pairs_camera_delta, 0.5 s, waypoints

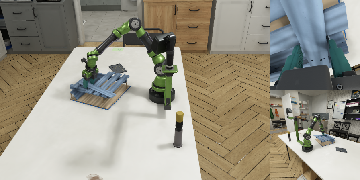R -295 -38 1739, -21 72 66, -62 43 -66, 50. Camera 971, -3 -85 -52

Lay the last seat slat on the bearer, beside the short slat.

position x=+15 y=-13 z=-22 rotation rx=+1.5 ry=+2.3 rz=+8.5 grip=+4
